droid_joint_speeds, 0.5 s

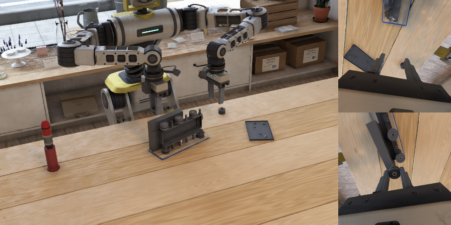R joints 100 38 -97 102 -83 88 -32, 440 -140 949, 0 0 -100, 100 9 0, 29. L joints 96 46 -103 119 -91 80 -11, 373 159 887, 0 0 -100, -99 -11 0, 52. Torso joints 373. Base. Camera 1830 -756 1752, -79 38 -47, 45 89 -4

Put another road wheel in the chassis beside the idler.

[-0.12, -0.32, -0.02, -0.23, -0.08, -0.08, -0.10, 0.83, -0.15, 0.60, -0.32, 0.44, -0.46, -0.21, -0.14, 0.53, -0.003, 0.000, 0.000, 0.000]
